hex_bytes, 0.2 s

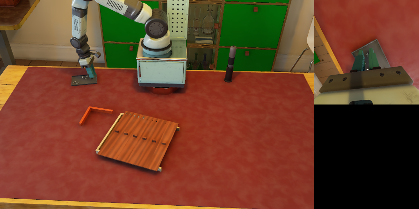R -382 1091 1581, 20 98 -4, -16 0 -99, 17. Camera 1129, 0 64 77, 100 1 0

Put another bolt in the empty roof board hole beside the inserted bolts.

7FD7F78457FB80081DE60
